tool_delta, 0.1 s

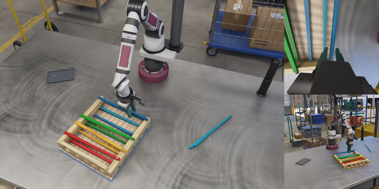R -67 917 747, 12 97 20, 50 -23 83, 26. Camera 1741, -2 73 68, 100 2 0

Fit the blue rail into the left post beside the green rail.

R500501501521500500503
